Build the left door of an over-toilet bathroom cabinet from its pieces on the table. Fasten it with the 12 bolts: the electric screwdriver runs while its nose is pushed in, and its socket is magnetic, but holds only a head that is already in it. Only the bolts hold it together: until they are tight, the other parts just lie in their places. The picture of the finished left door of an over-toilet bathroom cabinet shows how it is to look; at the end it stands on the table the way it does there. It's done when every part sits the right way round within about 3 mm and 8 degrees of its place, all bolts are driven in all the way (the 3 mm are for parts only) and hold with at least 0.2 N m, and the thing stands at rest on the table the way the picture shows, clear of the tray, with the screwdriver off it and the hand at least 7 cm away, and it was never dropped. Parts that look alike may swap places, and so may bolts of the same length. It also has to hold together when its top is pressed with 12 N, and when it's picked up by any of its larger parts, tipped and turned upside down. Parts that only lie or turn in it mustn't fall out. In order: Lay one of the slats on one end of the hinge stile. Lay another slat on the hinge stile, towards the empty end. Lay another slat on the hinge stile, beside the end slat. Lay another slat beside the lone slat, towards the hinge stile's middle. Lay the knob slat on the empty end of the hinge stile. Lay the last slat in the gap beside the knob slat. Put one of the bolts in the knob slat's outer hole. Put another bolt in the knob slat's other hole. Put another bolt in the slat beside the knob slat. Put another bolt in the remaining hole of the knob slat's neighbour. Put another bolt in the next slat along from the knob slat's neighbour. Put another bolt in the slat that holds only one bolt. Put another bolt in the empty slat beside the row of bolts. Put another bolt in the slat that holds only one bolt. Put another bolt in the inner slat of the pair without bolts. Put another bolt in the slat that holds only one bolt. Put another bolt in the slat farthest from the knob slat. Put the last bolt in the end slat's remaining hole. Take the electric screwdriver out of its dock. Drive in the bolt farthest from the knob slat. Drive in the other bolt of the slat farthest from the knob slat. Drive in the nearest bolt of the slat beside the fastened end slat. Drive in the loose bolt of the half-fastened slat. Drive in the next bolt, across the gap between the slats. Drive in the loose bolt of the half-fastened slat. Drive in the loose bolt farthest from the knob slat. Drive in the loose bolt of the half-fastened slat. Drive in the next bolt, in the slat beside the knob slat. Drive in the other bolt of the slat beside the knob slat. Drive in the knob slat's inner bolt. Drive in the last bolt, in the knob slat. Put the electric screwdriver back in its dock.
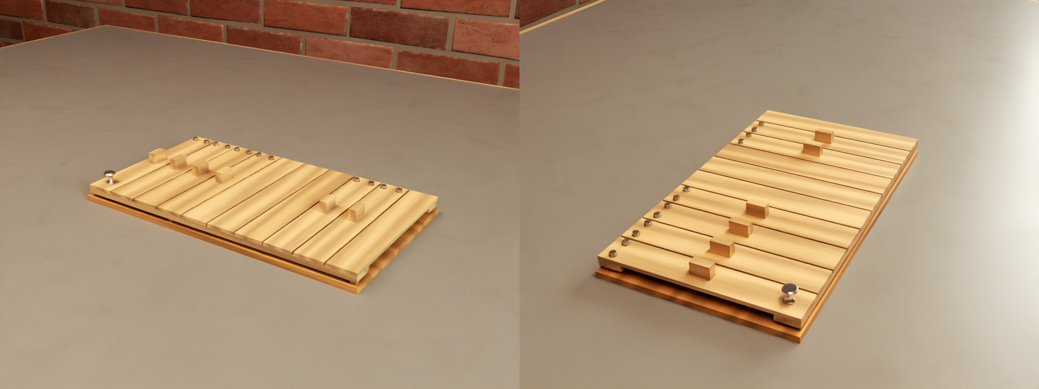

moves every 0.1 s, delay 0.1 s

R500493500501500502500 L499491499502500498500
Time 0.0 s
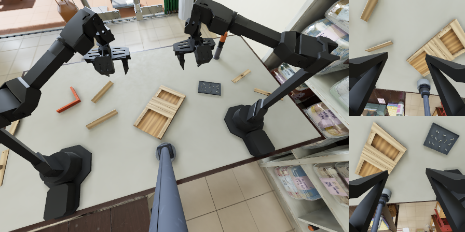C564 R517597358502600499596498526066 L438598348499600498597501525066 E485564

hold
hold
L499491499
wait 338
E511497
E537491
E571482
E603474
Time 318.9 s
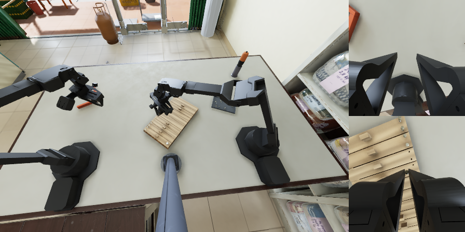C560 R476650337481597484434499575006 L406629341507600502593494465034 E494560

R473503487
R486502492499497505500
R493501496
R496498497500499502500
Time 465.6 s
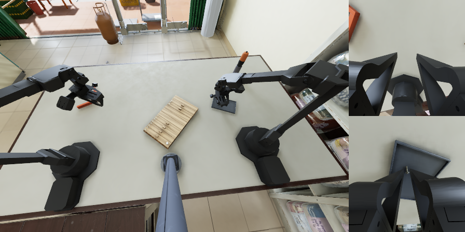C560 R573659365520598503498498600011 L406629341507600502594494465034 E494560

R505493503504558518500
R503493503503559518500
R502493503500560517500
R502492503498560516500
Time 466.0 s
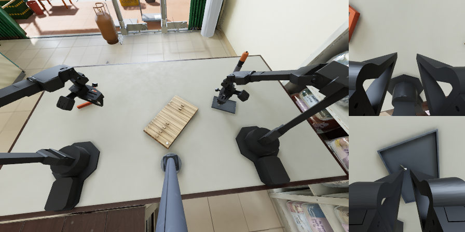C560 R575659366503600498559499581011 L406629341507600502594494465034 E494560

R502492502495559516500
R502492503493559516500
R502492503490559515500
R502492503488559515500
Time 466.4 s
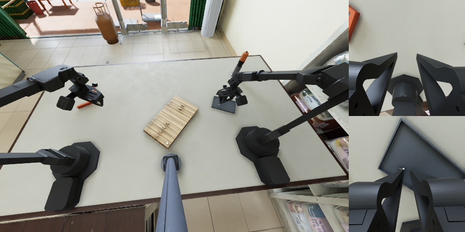C560 R576658365485599495595515528011 L406629341507600502594494465034 E494560

R502494502485559514500
R503496501482558513500
R503496502479557513500
R503496502476556513500
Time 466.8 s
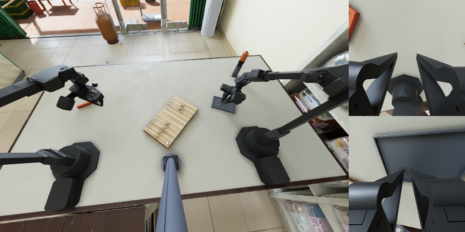C560 R577658365468594493588527462011 L406629341507600502594494465034 E494560

R503496501473554512500
R502495501472553512500
R502495501474546511500
R501495502479536509500
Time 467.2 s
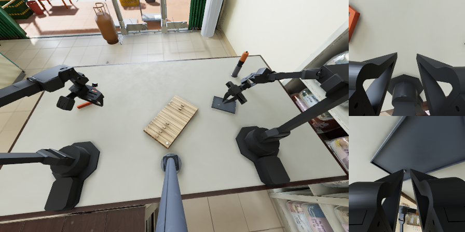C560 R578657366451587491546517413011 L406629341507600502594494465034 E494560

R501496502485525507500
R500497501490516505500
R500498501494510503500
R500498501
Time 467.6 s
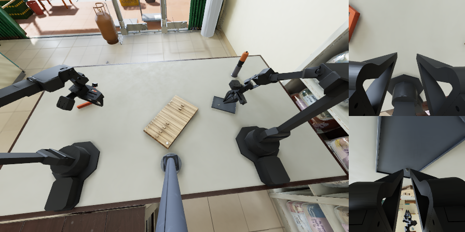C560 R578656366443581491520504402011 L406629341507600502594494465034 E494560

R500498501498503501500
hold
hold
hold
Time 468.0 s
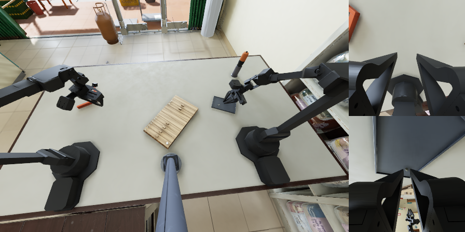C560 R578656365442581490518501402011 L406629341507600502594494465034 E494560

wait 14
R496499502501500500500
R488501502501498500500
R482504502502496500500
R479507501502496501500
R484507502502497501500
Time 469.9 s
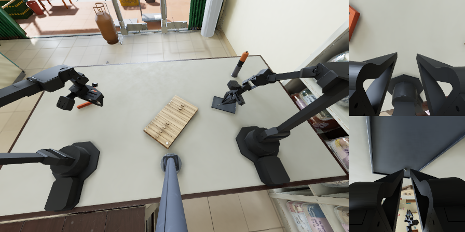C560 R575658365442581489520501402011 L406629341507600502594494465034 E494560

R490508502
R494507501
R497506501
hold
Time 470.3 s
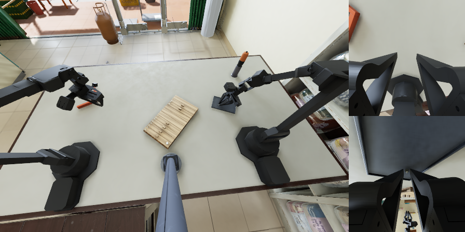C560 R572661365442581489522502402011 L406629341507600502594494465034 E494560

R498501500
hold
R498500500500500500489
hold
hold
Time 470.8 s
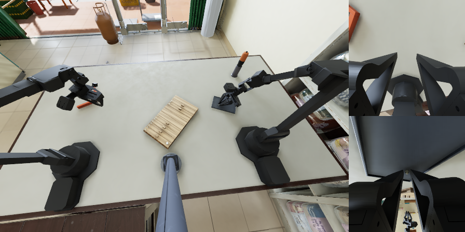C560 R572661365442581489522502402007 L406629341507600502594494465034 E494560

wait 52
R498495502502500500500
R497490504502500501500
R497486504503500501500
R497482504
R498477505
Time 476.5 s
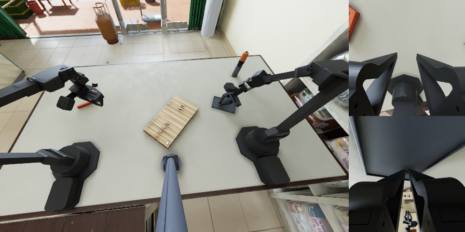C560 R572660365442580489522502402006 L406629341507600502594494465034 E494560

R497474505503498501500
R492469506507492501500
R484466507513483501500
R472472508520469501500
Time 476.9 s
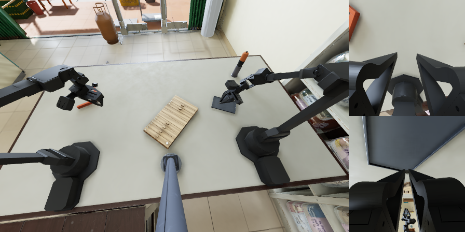C560 R571655365442580488525504403006 L406629341507600502594494465034 E494560

R462480509527457501500
R454487510531449502500
R450491510532446503500
R449493511532445504500
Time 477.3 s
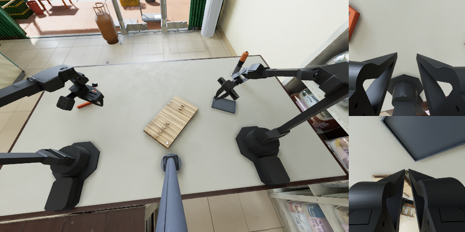C560 R561650366447584485564527428006 L406629341507600502594494465034 E494560

R448492511532445504500
R447493511532445505500
R446493511532444505500
R446493510531444505500
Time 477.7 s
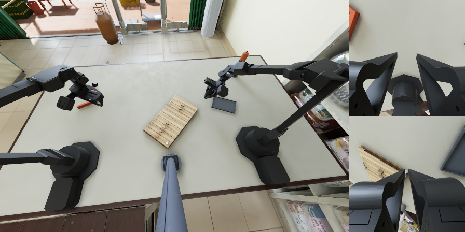C560 R545649368454587483589545490006 L406629341507600502594494465034 E494560

R446493511531444505500
R445492511530443505500
R443491511529442506500
R443490510529442505500
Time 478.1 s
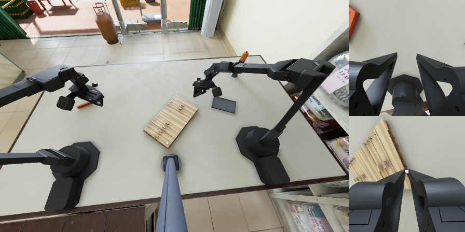C560 R530649371461591484571541558006 L406629341507600502594494465034 E494560

R443490509528442505500
R443491509528442505500
R444492509527443505500
R447496508524447504500
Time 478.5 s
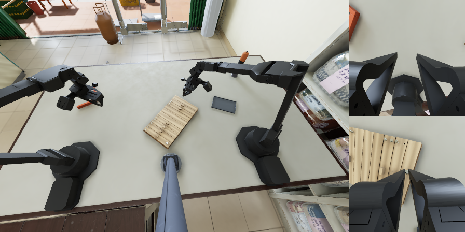C560 R513649373466593487517520597006 L406629341507600502594494465034 E494560

R453500506520455503500
R465504503514469503500
R478505502509482503500
R488504501505492502500
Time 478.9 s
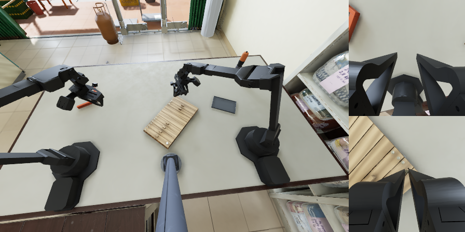C560 R501652374470595490470501595006 L406629341507600502594494465034 E494560

R494502501
R496499500
hold
R497496499501498501500
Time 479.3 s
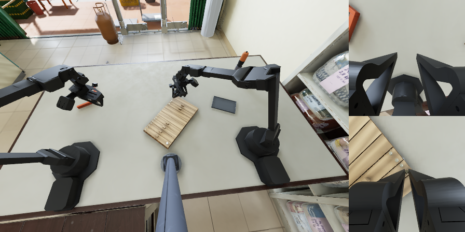C560 R500655374470595491467499594006 L406629341507600502594494465034 E494560

hold
hold
hold
hold
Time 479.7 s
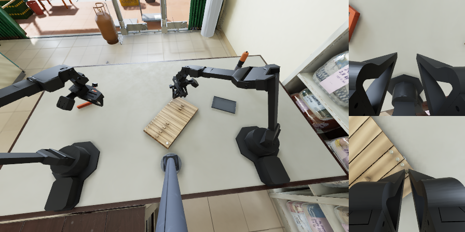C560 R500656374471595490466500594006 L406629341507600502594494465034 E494560

R495491501
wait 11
R495493502502500503500
R495496503
R495497503
R497498502
R498498501
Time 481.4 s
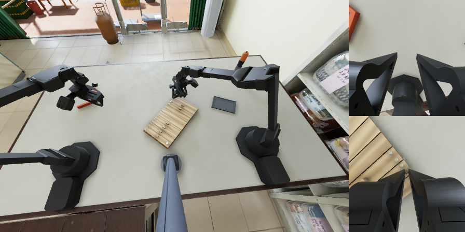C560 R500656374470595491467498594006 L406629341507600502594494465034 E494560

R498497501
R498497501
hold
R498496501
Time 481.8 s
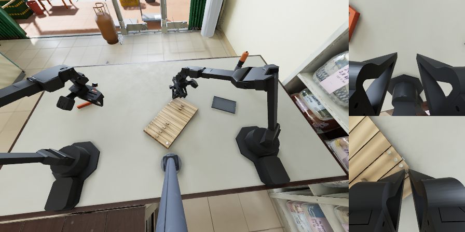C560 R499657374470595491466498594006 L406629341507600502594494465034 E494560

R498495501500500503500
R498489503500500508500
R498483505499500514500
R498482505498500519500
R498482505496501521500
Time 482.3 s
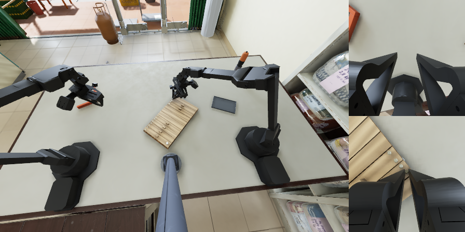C560 R499657374465593489466498594006 L406629341507600502594494465034 E494560

R498482505496502522500
R498483506495502522500
R499488505496502519500
R499493504496502515500
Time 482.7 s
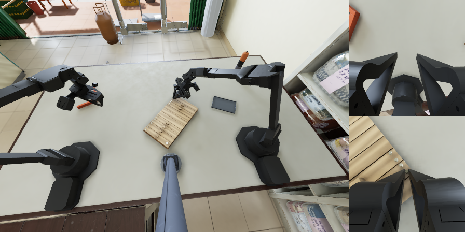C560 R500658374448584483465498594006 L406629341507600502594494465034 E494560

R500494504497502510500
hold
hold
hold
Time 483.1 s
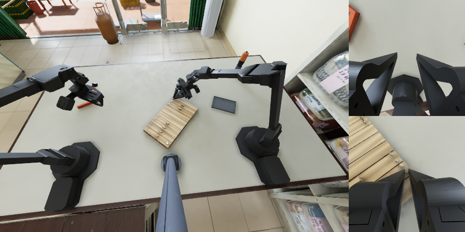C560 R500658374439576480466498594006 L406629341507600502594494465034 E494560

R499495504501501502500
hold
hold
hold
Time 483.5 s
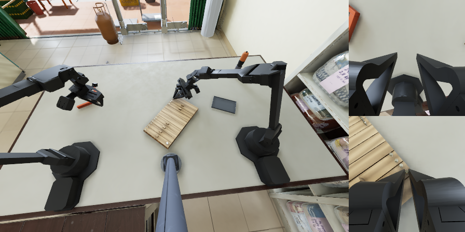C560 R500658374438576480467498594006 L406629341507600502594494465034 E494560

hold
hold
hold
hold
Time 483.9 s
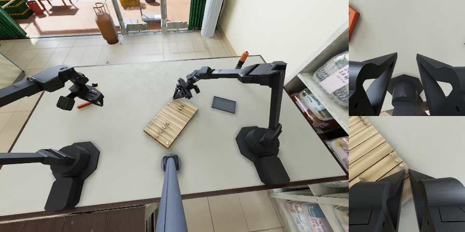C560 R500658374438576480467498594006 L406629341507600502594494465034 E494560

hold
hold
hold
hold
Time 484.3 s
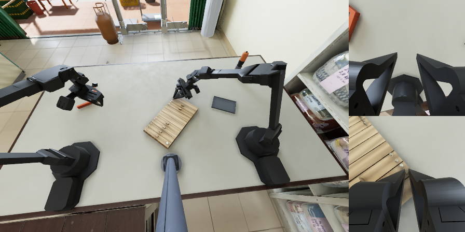C560 R500658374438576480467498594006 L406629341507600502594494465034 E494560

hold
hold
hold
hold
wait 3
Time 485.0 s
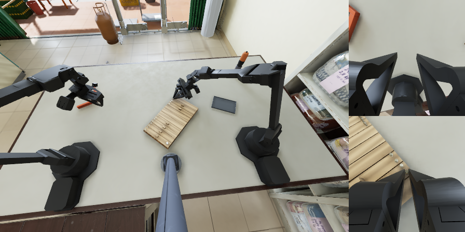C560 R500658374438576480467498594006 L406629341507600502594494465034 E494560

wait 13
R500495504501501501514
R500495504501501501512
hold
hold
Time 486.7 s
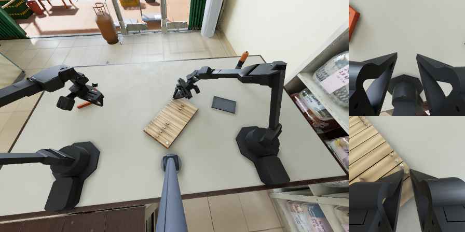C560 R500658374438575479467498594014 L406629341507600502594494465034 E494560

hold
R498488506502501502500
R497478508503501503500
R496471509504501504500
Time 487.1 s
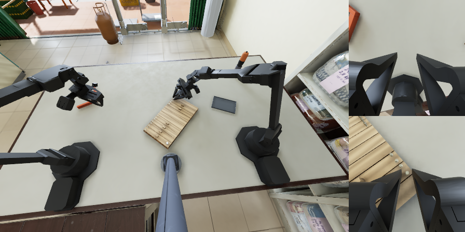C560 R500658374438575479467498594017 L406629341507600502594494465034 E494560

R496466509
R495460509
R496457508504501504540
R502456507503503503540
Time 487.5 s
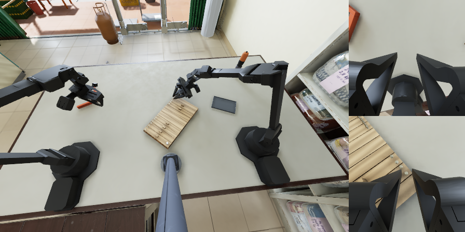C560 R500655375438575480467498594018 L406629341507600502594494465034 E494560

R511455507502505501540
R527456511501511499500
R546462516500518496500
R561468520499524494500
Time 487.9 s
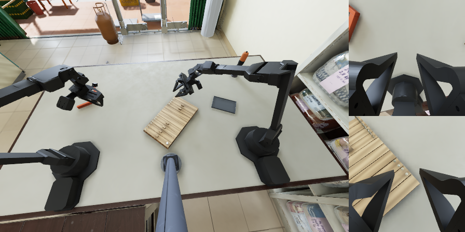C560 R502647375438576482471499596048 L406629341507600502594494465034 E494560

R569474524499528493500
R572478523499530493500
R573481521499531493500
R573481520500531493500
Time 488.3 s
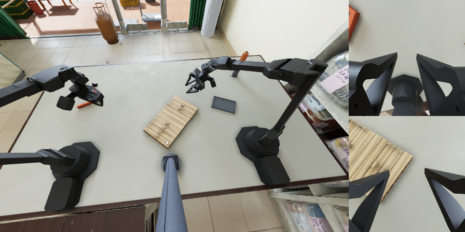C560 R522642381442581495499505600061 L406629341507600502594494465034 E494560

R573482520500532493500
R573482520500533493500
R573483520499534494500
R573483520499535494500
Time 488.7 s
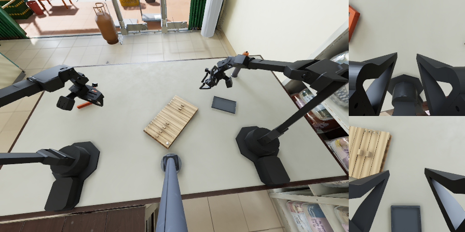C560 R545640386451587511534507594061 L406629341507600502594494465034 E494560

R574483520499535494500
R575483520500536494500
R575483519500536494500
R575481520500537495500
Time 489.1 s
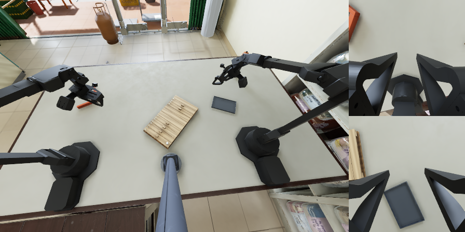C560 R568637392465591523567507574061 L406629341507600502594494465034 E494560

R575478522501537495500
R574480523501537495500
R574482526501537494500
R570483531501535495500
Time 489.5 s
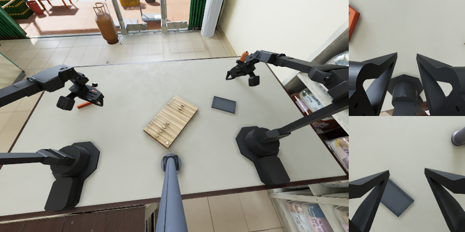C560 R591635397482593531591504540061 L406629341507600502594494465034 E494560

R564485539500531495500
R551488546501524496500
R534489550501515497500
R519490545502508499500
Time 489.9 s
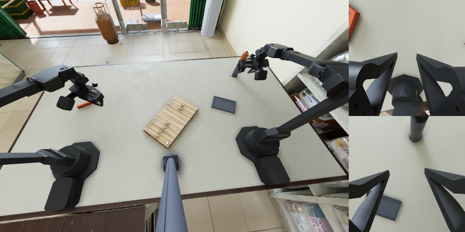C560 R611633407499595532600500506061 L406629341507600502594494465034 E494560

R509491536
R505491526503502500500
R503490518
R502490513
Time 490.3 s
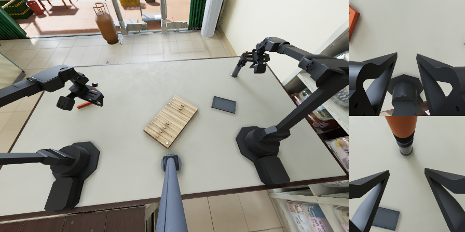C560 R615633418502595532600498500061 L406629341507600502594494465034 E494560

R502490509
hold
hold
hold
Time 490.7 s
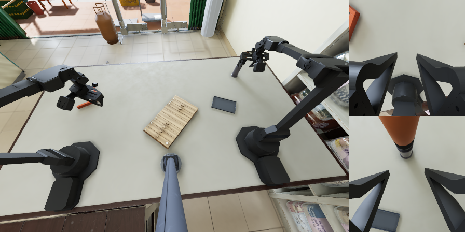C560 R615632420502595532600498500061 L406629341507600502594494465034 E494560

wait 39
R501492507
R499494516
R497495526503500500500
R497496532
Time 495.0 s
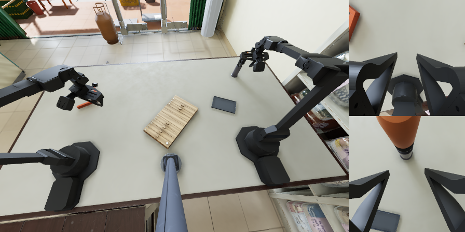C560 R615633422502595532600498499061 L406629341507600502594494465034 E494560

R496495534
R497493533502499500500
R498492531
R499490526503499500500
